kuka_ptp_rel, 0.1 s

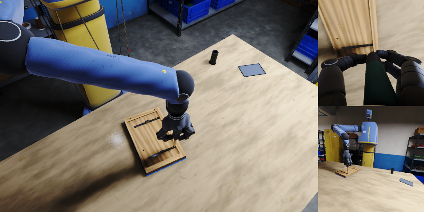R joints 76 18 -104 77 -67 -9 82, 813 -22 135, 1 4 -100, 39 92 4, 16, tips 0 -20 157, 15 19 159, -15 19 158. Torso joints 945. Base. Camera 1115 -348 954, -47 37 -80, 61 79 1

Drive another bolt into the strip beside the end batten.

PTP_REL {A1 -0.10, A2 -0.09, A3 -0.01, A4 -0.07, A5 0.04, A6 -0.08, A7 0.01}
GRIP(1.0)
